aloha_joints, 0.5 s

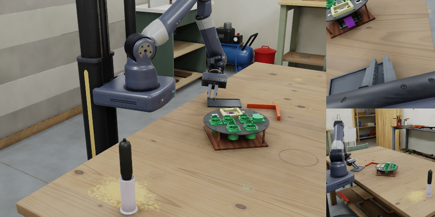R joints -47 58 100 -43 73 -23, 352 101 41, 12 -84 -53, -98 -19 7, 13. Torso joints 467. Base. Camera 809 -1482 652, -37 85 -38, 92 39 -2
[-0.829, 1.005, 1.753, -0.757, 1.270, -0.396, 0.12, 0.467, 0.000, 0.000, 0.000]

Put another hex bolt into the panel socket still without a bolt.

[-0.854, 1.061, 1.704, -0.738, 1.312, -0.429, 0.12, 0.467, 0.000, 0.000, 0.000]
